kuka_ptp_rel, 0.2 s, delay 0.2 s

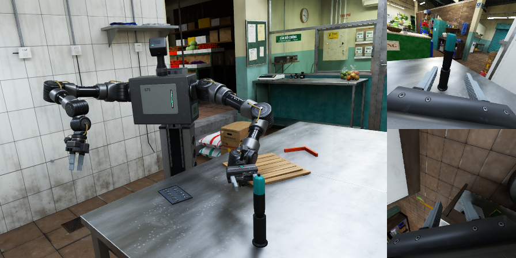R joints 103 40 -115 115 -64 -22 72, 564 -272 110, 43 0 -90, -90 0 -43, 45. L joints 62 59 -98 82 38 -38 -102, 718 539 142, 96 29 -5, 29 -96 -3, 64. Torso joints 666. Base. Camera 1625 638 588, -93 -28 -25, -27 96 -7

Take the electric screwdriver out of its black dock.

R: PTP_REL {A1 -0.03, A2 -0.03, A3 0.00, A4 -0.08, A5 0.02, A6 0.03, A7 -0.05}
L: PTP_REL {A1 -0.12, A2 -0.24, A3 -0.03, A4 -0.51, A5 0.36, A6 0.12, A7 0.10}
